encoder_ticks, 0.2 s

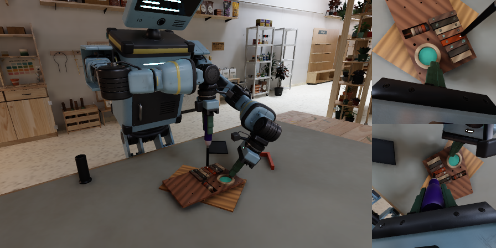R joints 105 9 -89 95 -96 90 14, 430 36 198, 0 2 -100, 95 -30 0, 34. L joints 78 12 -63 50 86 -89 -101, 533 72 44, -34 -41 -84, -76 64 -1, 0. Torso joints 456. Base. Camera 1022 -445 472, -80 51 -31, 55 83 -3
3241,2146,1040,3126,960,3068,2202,34,2940,2189,1337,2614,3029,1040,902,0,456,0,0,2048

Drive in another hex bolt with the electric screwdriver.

3243,2146,1042,3124,961,3069,2200,20,2937,2185,1332,2605,3023,1043,900,0,456,0,0,2048
